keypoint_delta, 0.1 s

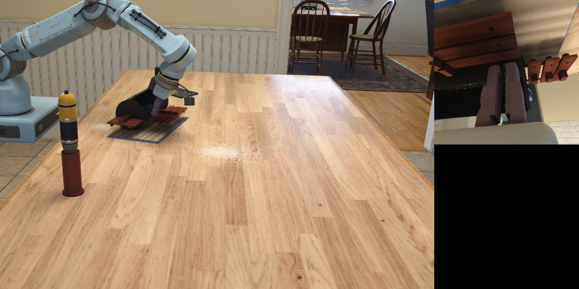R -171 416 1439, -36 93 11, -26 1 -96, 6. Base. Camera 488, 1 34 94, 100 -3 0

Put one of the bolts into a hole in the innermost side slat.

R500503500499499496501499504
